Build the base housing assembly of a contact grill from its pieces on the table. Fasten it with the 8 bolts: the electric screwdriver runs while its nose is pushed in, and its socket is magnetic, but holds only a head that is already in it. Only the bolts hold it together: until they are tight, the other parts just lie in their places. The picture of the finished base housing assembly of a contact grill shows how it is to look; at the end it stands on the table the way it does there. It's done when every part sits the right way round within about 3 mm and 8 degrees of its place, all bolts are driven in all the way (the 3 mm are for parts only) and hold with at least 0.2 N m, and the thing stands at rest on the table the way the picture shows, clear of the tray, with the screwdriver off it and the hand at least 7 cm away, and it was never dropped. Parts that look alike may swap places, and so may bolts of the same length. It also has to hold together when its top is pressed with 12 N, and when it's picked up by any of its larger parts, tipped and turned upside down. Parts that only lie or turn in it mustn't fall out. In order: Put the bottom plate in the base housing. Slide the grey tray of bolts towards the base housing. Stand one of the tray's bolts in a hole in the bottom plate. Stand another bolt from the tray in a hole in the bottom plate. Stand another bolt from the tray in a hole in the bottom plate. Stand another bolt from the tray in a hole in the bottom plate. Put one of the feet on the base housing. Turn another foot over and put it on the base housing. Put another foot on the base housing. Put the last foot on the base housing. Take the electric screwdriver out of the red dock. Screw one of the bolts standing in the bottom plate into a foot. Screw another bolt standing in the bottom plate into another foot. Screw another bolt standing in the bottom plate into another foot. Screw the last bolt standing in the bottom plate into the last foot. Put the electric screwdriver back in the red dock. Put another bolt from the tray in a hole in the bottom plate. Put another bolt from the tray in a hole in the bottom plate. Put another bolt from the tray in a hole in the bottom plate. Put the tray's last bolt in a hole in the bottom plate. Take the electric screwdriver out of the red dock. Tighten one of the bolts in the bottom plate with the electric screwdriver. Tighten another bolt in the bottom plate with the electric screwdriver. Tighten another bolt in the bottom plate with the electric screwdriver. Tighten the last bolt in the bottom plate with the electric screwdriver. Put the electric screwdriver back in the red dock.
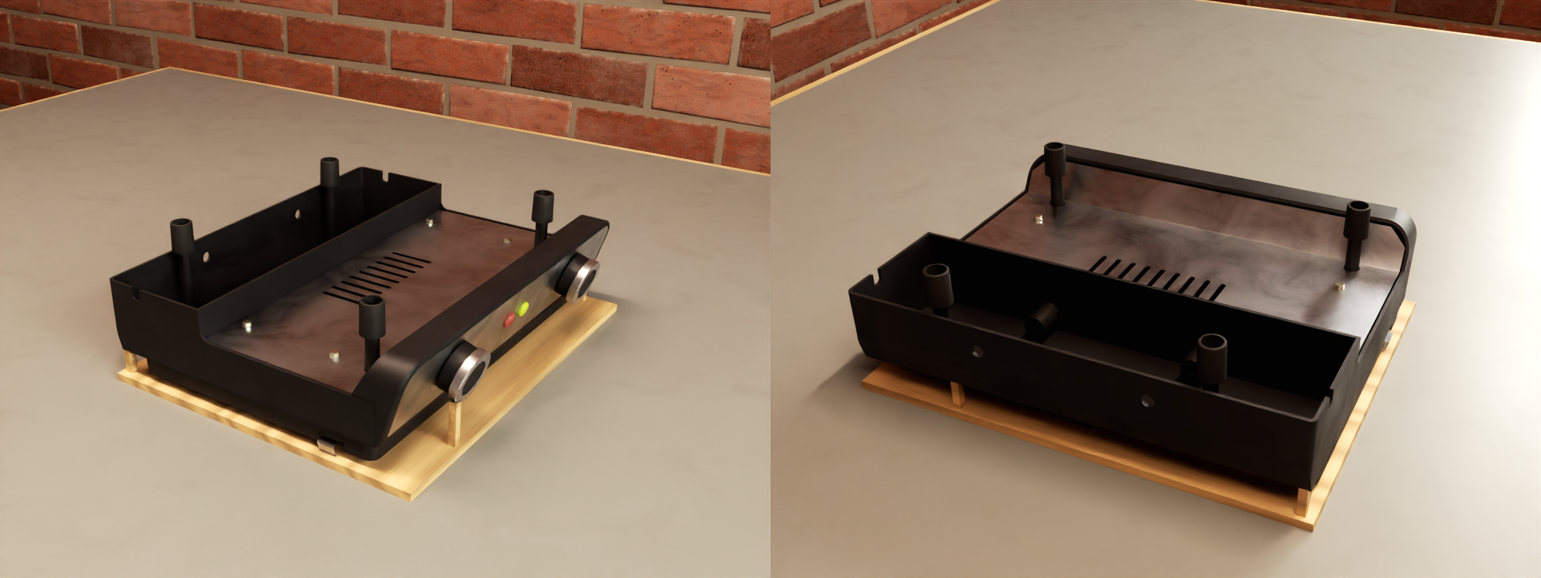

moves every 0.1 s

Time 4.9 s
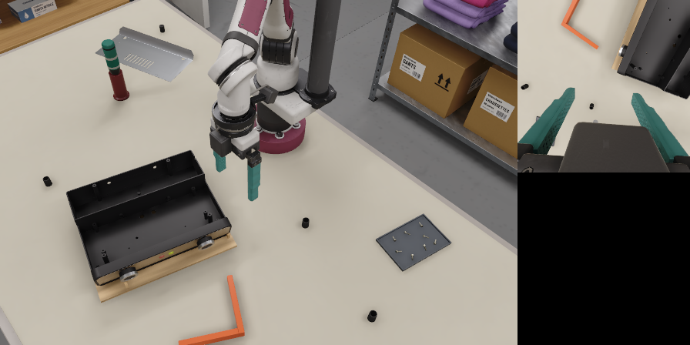C549 R488675391500600501431499573080

hold
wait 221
R497500502500502500460
R491500507501505500460
R481500514501511501460
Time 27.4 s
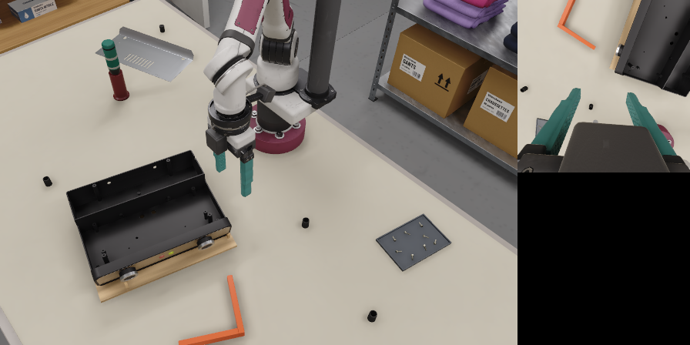C549 R485675393500600502435499576057

R468500523502518501460
R460499529503523501465
R456498532504525501500
R456499532504526501500
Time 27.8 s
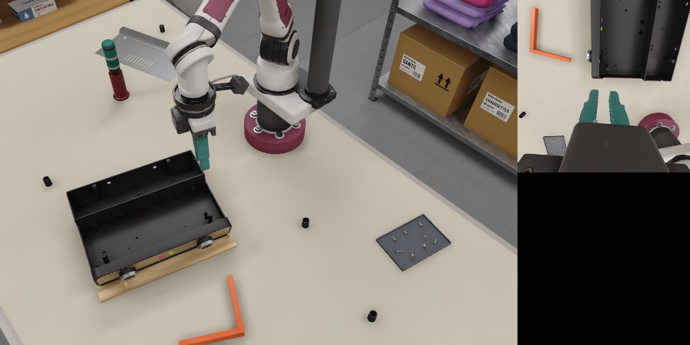C549 R468675404500600505462495593015

R455500532504527500500
R455500532504526500500
R456500535504526500500
R457500537504526500500
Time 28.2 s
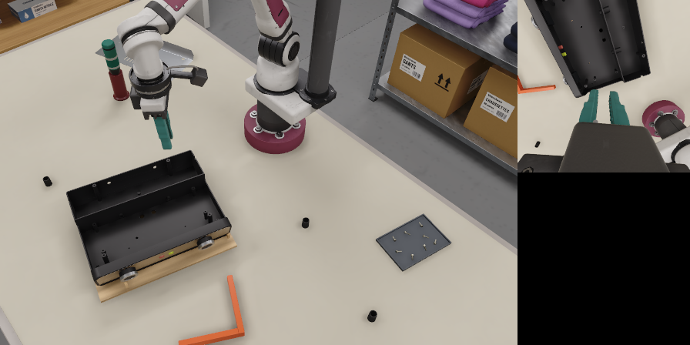C549 R450675418504600509499491600015

R459500537504527500500
R460500537504527499500
R461500539504527499500
R462500540504527499500
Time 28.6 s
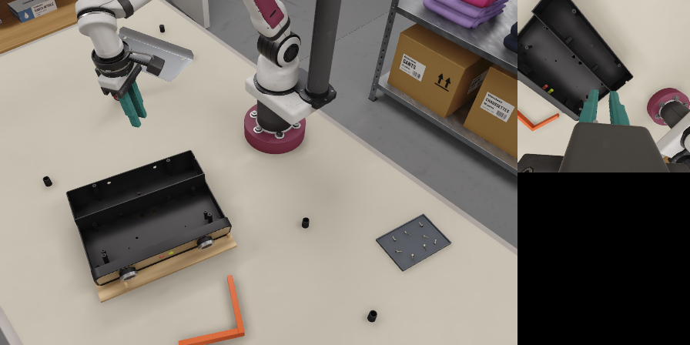C549 R435675431510599510531487594015

R463500541504527499500
R464499543503526498500
R467500545503526498500
R470501546503526498500
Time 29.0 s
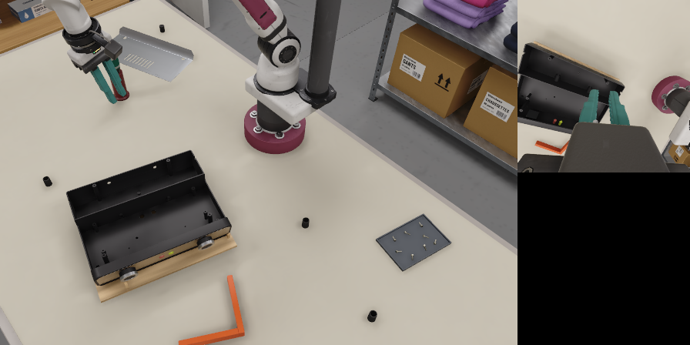C549 R419675452518598509566482573015

R472500547502527498500
R474499548502527497500
R476500549502527497500
R479501550502527497500
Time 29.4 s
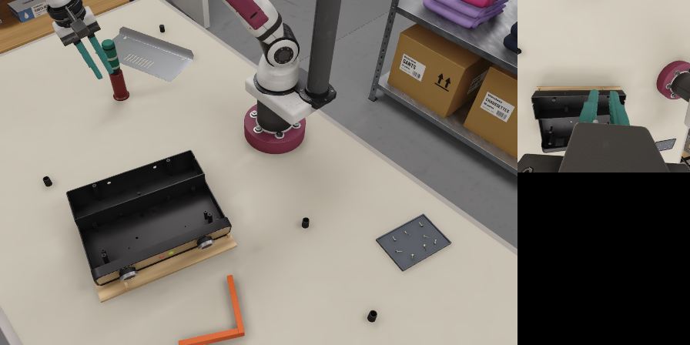C549 R409675469524597503585477547015

R482500551501527497500
R484499552501527497500
R487500552500527497500
R490502552500527497500
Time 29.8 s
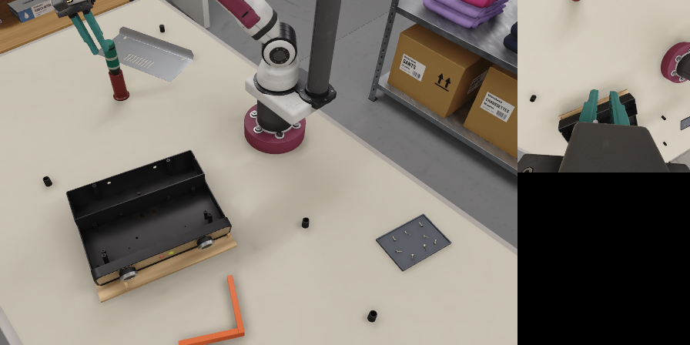C549 R403675494528596491596472507015

R493503553500527497500
R495504553500526497500
R497506552499525498500
R498510552499525498500
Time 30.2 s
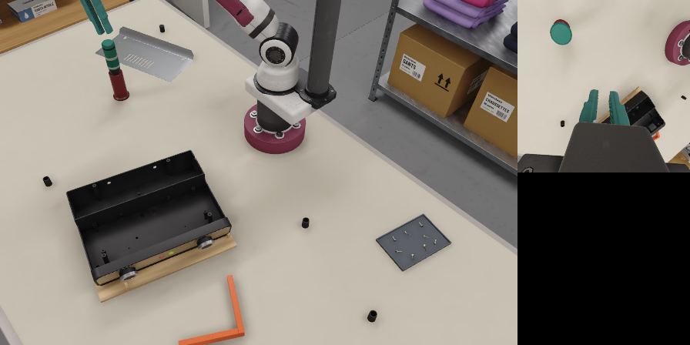C549 R401677516526594479591468473015

R499514552499525498500
R500516551499525498500
R502517547498526498500
R504519544498528498500
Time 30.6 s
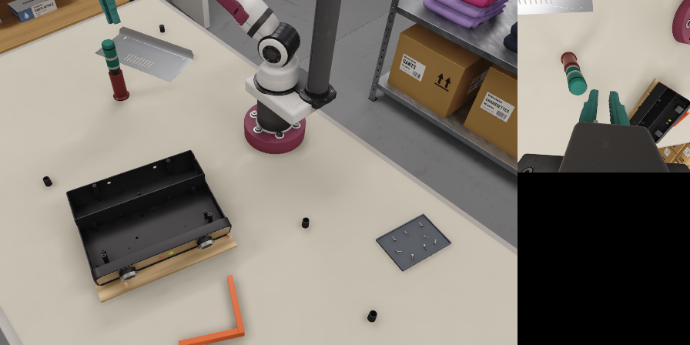C549 R402683536520592467574464443015

R505523543498528498500
R506527543498528499500
R507529543497528499500
R509530543497527500500
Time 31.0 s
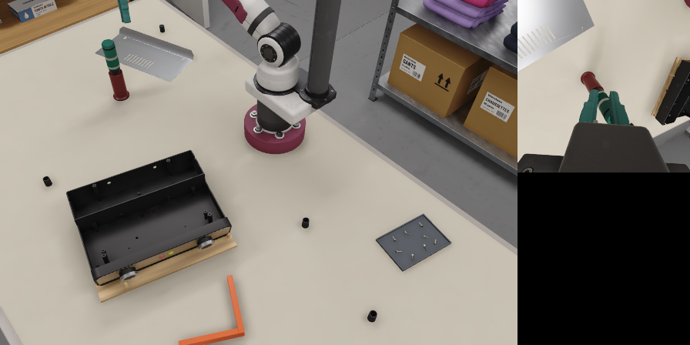C549 R406694553507590458545459421015

R509530542498527500500
R509531542498526500500
R508531542498526500500
R508532543498526501500
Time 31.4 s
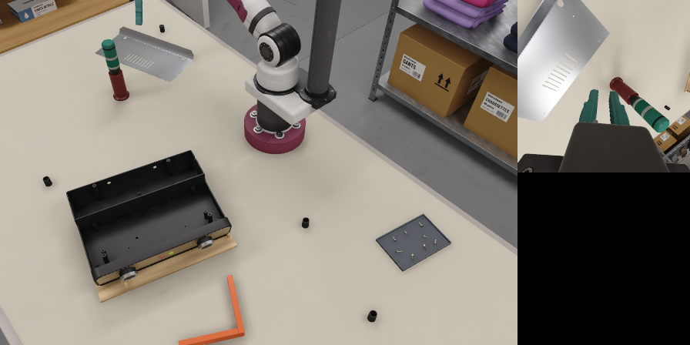C549 R410707570491588454513455412015

R507533544498527502500
R507534544498527502500
R507534544498527502500
R507533542498526502500
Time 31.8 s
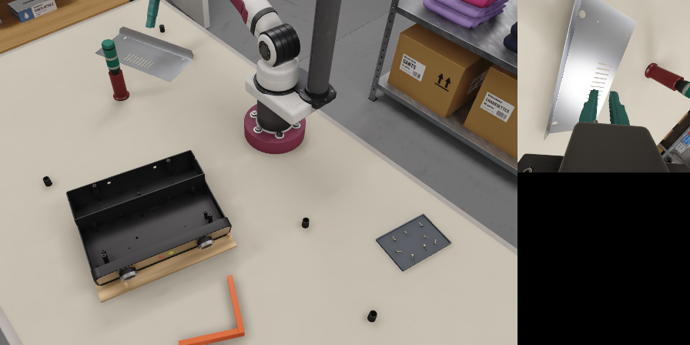C549 R414721588472586457481451415015

R507529538499525502500
R506525531500521502500
R502523522500513501500
R499523513500506501500
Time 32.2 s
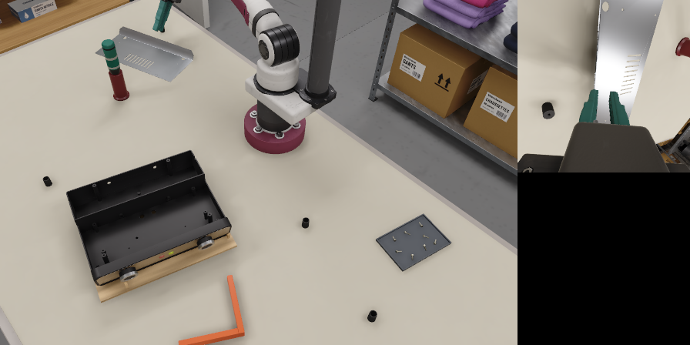C549 R417731598461584463462449423015

R497520506
R497514502
R497507500
hold
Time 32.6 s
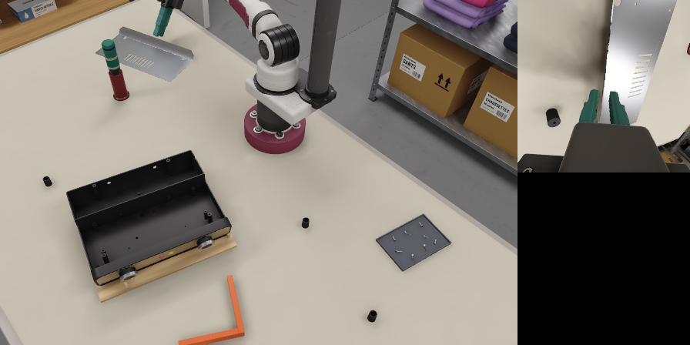C549 R416736599460584464462449423015

hold
R500500500
hold
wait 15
R498503499
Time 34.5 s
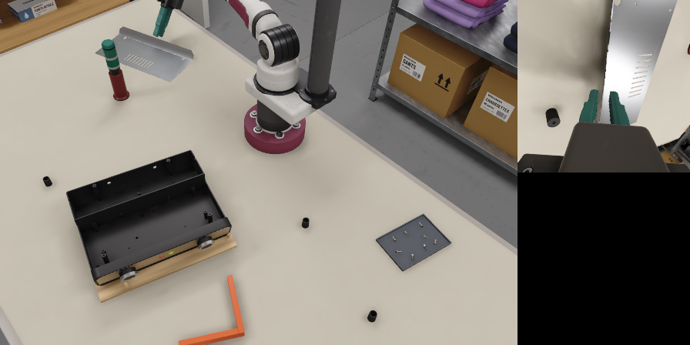C549 R416736599460584464462449423015

R496508497500501500500
R494511496
R495512496
R496509497
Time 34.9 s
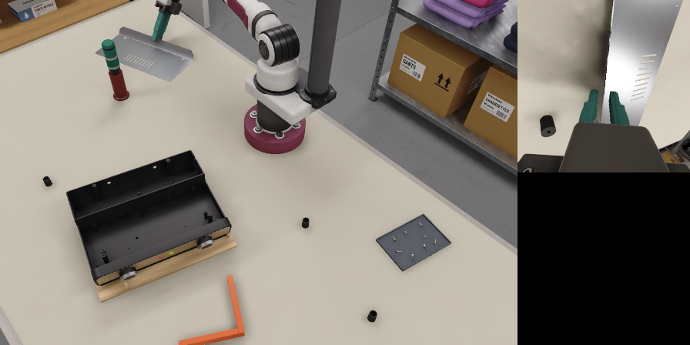C549 R414741597460584464461449423015

hold
hold
R500500501500500500485
hold
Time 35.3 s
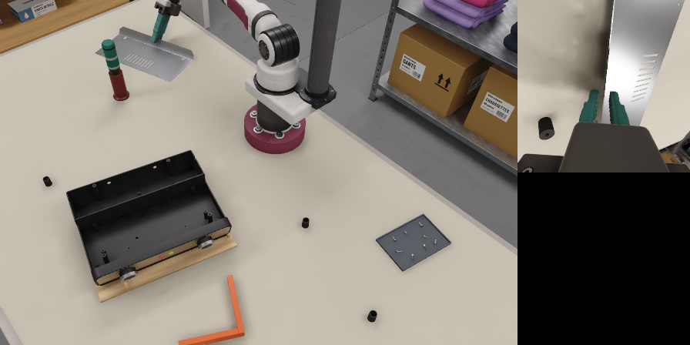C549 R414741597460584465461449423015

R500500500
hold
hold
hold
R500500500500500500500
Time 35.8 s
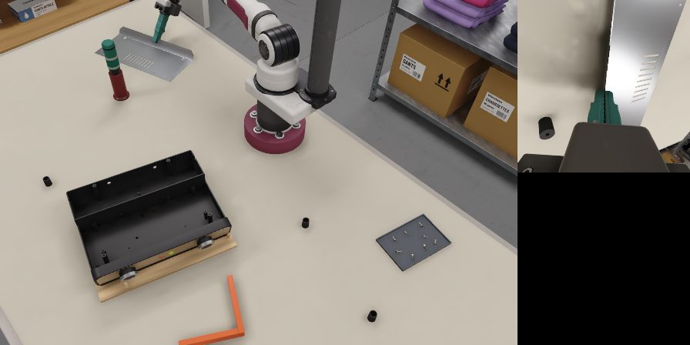C549 R414741597460585465461450423000

hold
hold
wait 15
R500495500
R500486500
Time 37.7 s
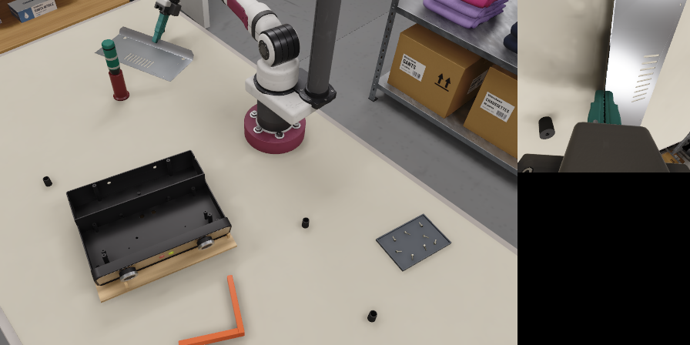C549 R414741597460585465461450423000

R498476499501499500500
R496468497502497499500
R490467494506493499500
R484470491513486498500
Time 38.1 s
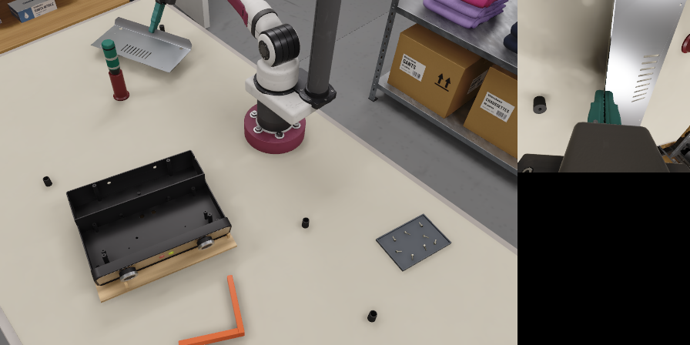C549 R412731597462586467463453420000

R479473489518481498500
R475472487520479498500
R474472485519480500500
R473470484519479502500
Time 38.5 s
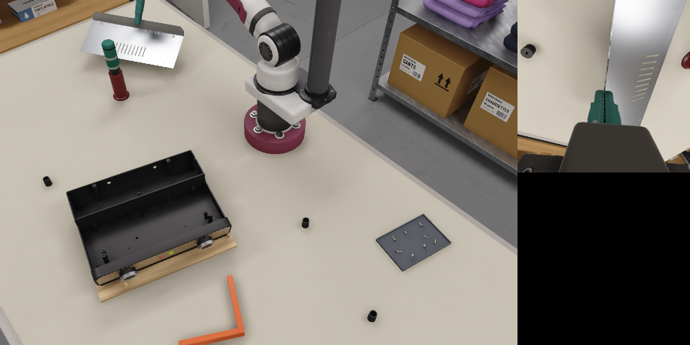C549 R402718591473595485489481402000

R474468483519479502500
R474466481518479501500
R474464477517478501500
R475464476517478502500
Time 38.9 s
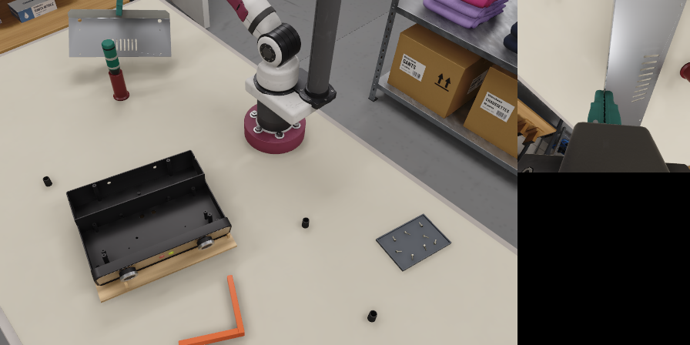C549 R390705584473596503520508402000

R475463473517478504500
R476462471516479505500
R478461468516478505500
R479461466515479503500
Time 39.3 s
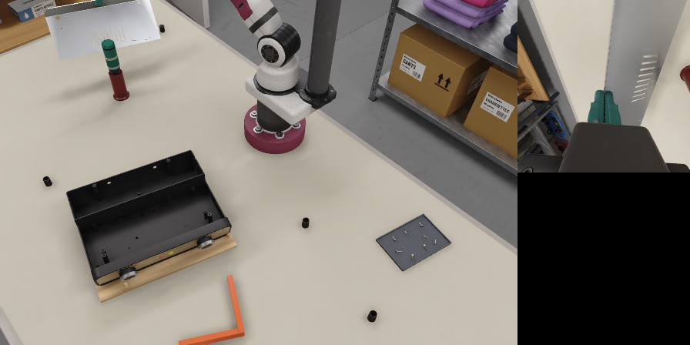C549 R380689572465592518547534419000

R480461463514479503500
R482462461513479503500
R484463459513479504500
R486464459513479505500
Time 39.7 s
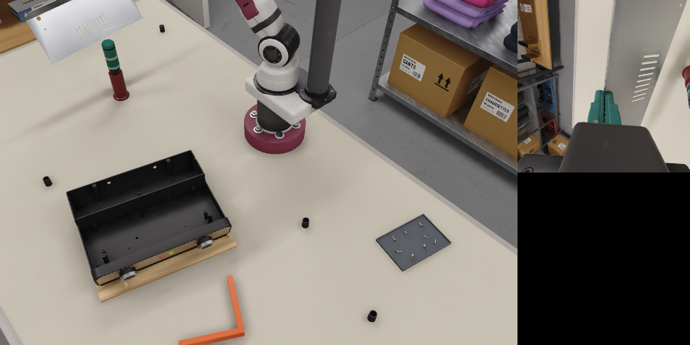C549 R373674556454586524566551445000

R488465457513479505500
R491466454512480504500
R494469452511480503500
R497472451510480503500
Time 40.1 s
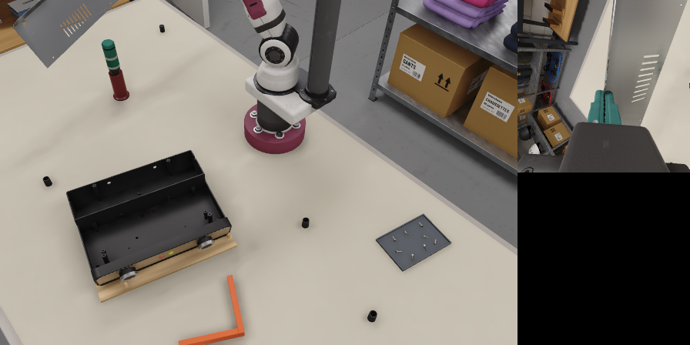C549 R369660537442578524575562477000

R499475450510480504500
R501477449509480504500
R504479447509480503500
R507480445509480501500
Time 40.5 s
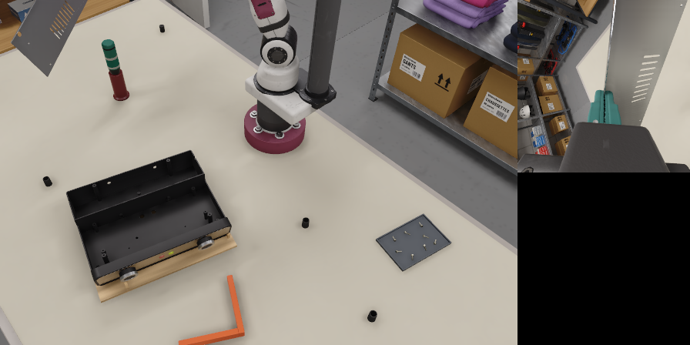C549 R369650515432572517573568508000

R510483445508480501500
R513488445507480500500
R516493446507480499500
R518496446507480498500
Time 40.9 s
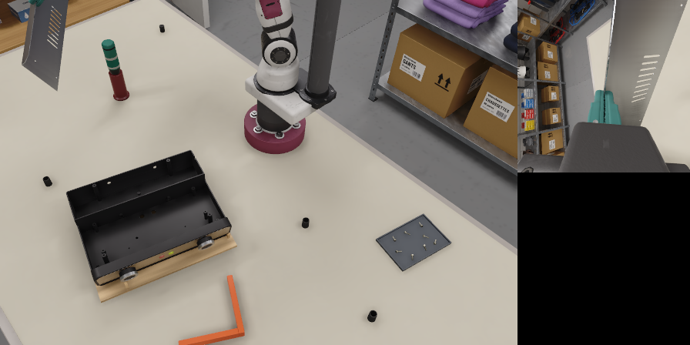C549 R374645493429570506567565536000

R521499446507479497500
R524503447506479495500
R525507448506480494500
R525511448506480493500
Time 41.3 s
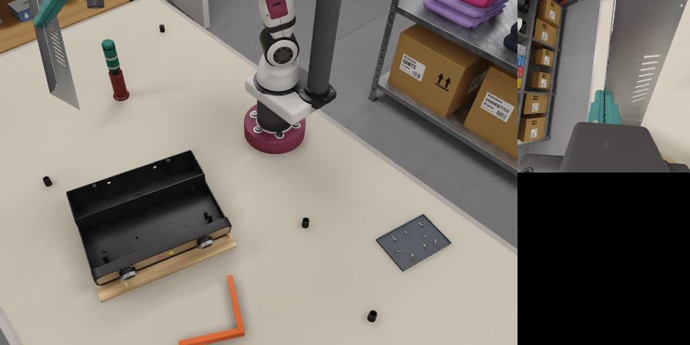C549 R384646471433574493556557560000

R526514449507480491500
R528516451507479489500
R528518452507479489500
R527521452508479488500
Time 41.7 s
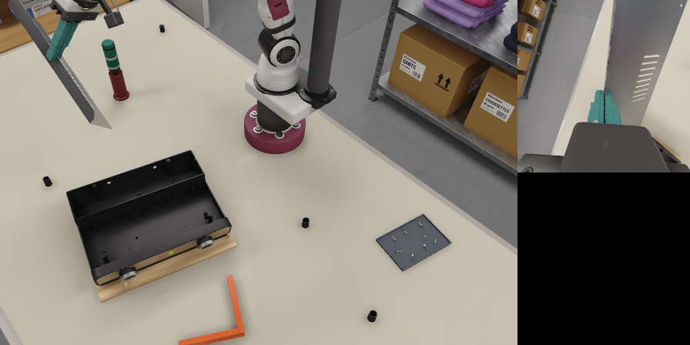C549 R393651453445582484545545578000

R527524454509480488500
R528526455510480487500
R528527457510480487500
R527528458511480487500
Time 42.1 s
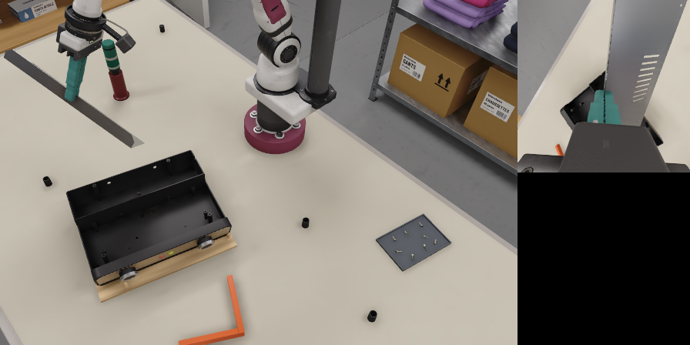C549 R406663432468593484523524594000

R527530459512480487500
R527531460513480488500
R527531463513481489500
R528532465514483490500
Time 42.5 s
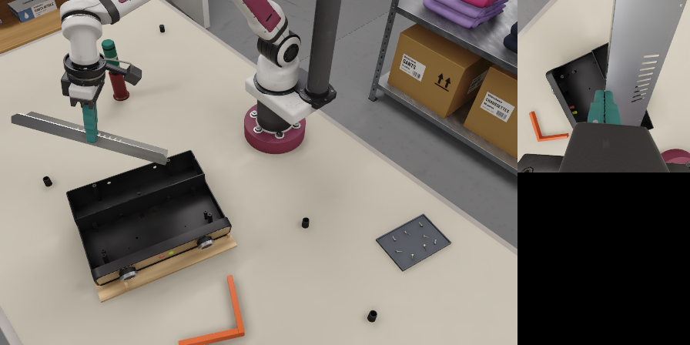C549 R417675415487599496498504600000

R529533467514484490500
R529533469514485491500
R530534471514485493500
R532535474514487494500
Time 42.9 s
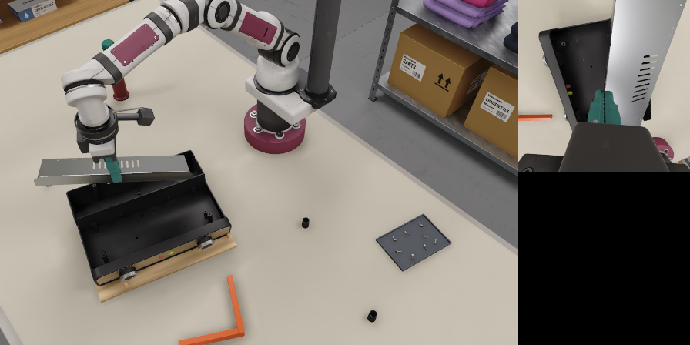C549 R429689402498599515475485596000

R532535477513488495500
R531533479512490496500
R526529483510492496500
R520524487508493497500
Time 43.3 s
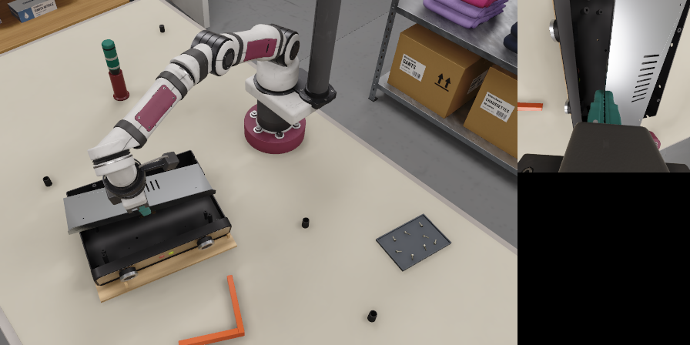C549 R442703393501595533460471587000

R513520492505495498500
R507517496
R503513499
hold
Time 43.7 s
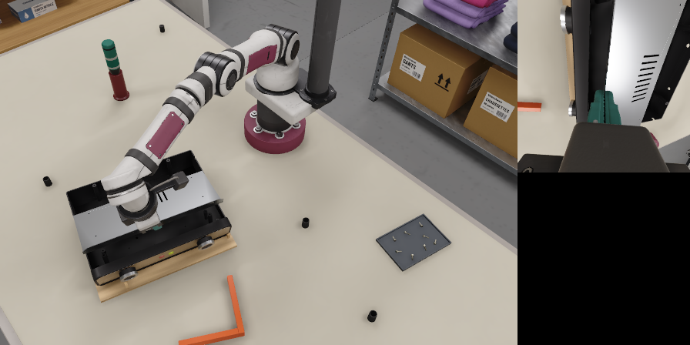C549 R445711390501593537455468583000

hold
hold
R500499500501500501500
R500499500502500501500
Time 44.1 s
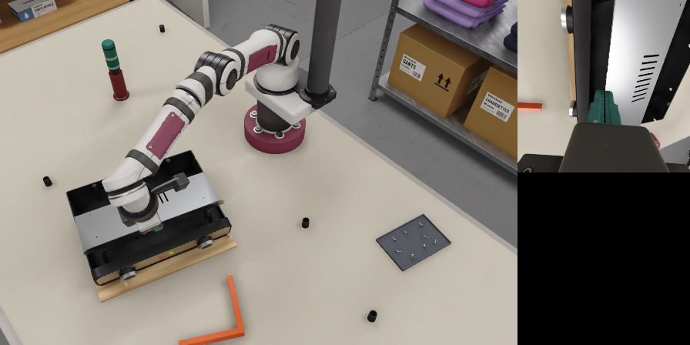C549 R445711390501593537456468584000

hold
hold
R500500501501500500500
hold
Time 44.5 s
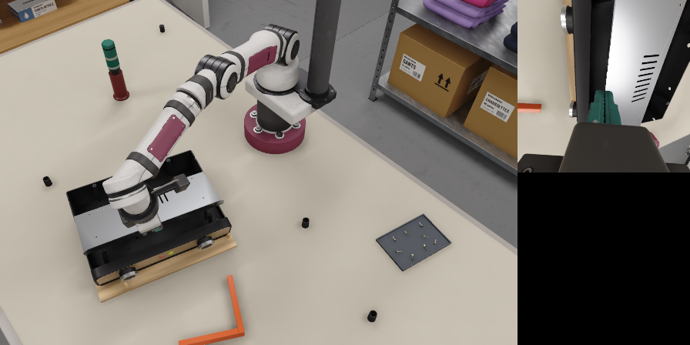C549 R445711390501593538456467583000

R500499501
hold
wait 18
R501502500501500500500
R501506500
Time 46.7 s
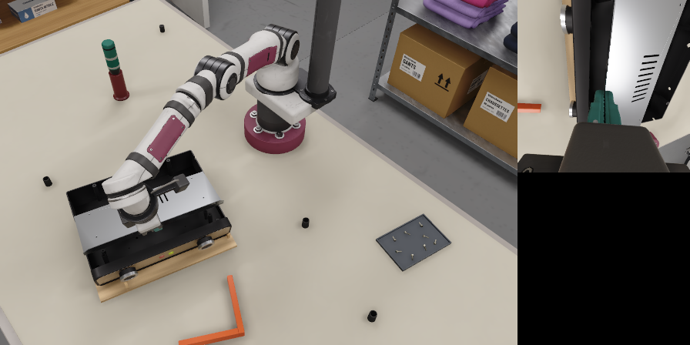C549 R445712390501593538456467583000

R501510500
R501512501
R501512501
R500510502
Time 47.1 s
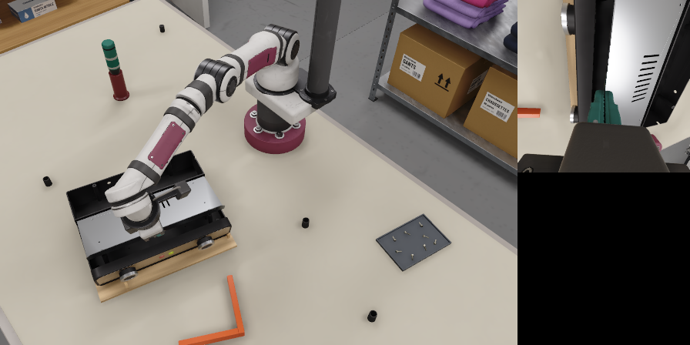C549 R446716390501592538456467583000

R500508502
R500505502
R500503501
R500502501
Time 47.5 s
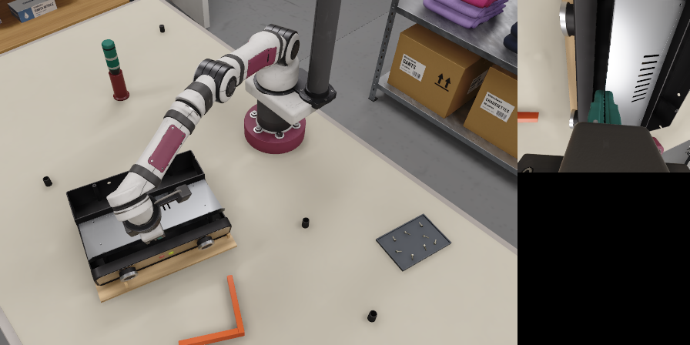C549 R446720391501592538455467583000

R500501500
R501500500
R502500499
R501500499
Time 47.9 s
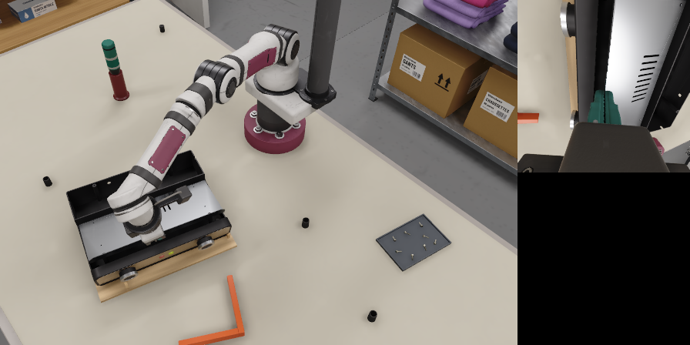C549 R446720390501592538456466583000

R500500499
R499500500
hold
R499500500
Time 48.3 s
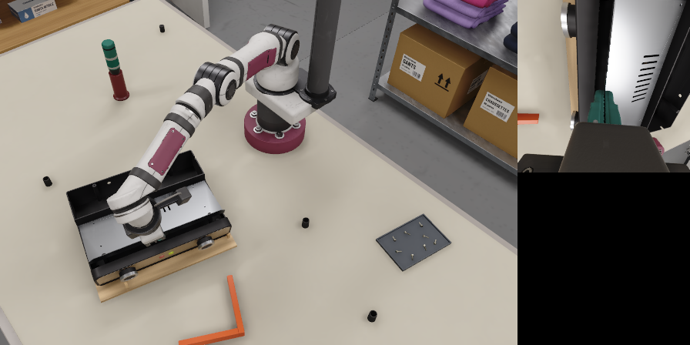C549 R446720390501592538455466583000

R500500501
R500501500
R500501500
R500502500
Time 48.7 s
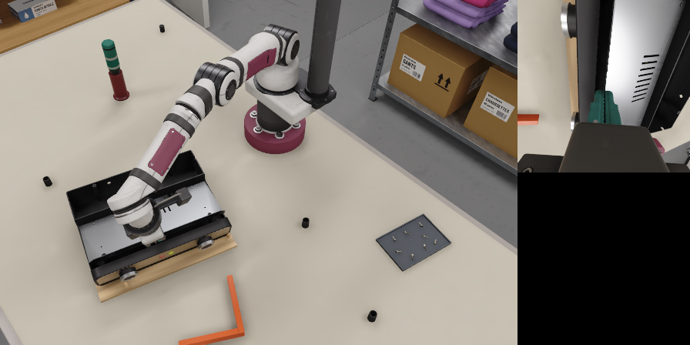C549 R446721390501592538455466583000

hold
hold
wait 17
R500500500500500500514
R500500500500500500507
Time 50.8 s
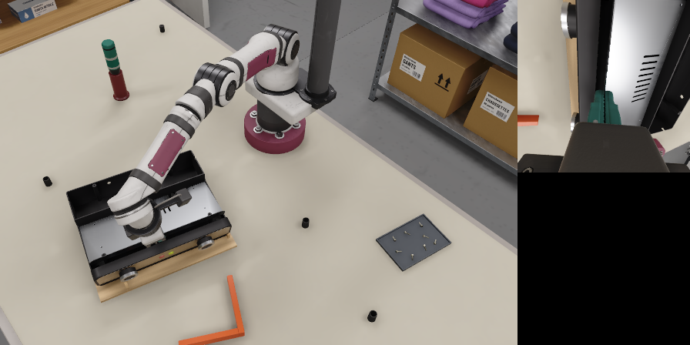C549 R446722390502592538455466583000

R500499500
R502500499
R501500500
R501499500
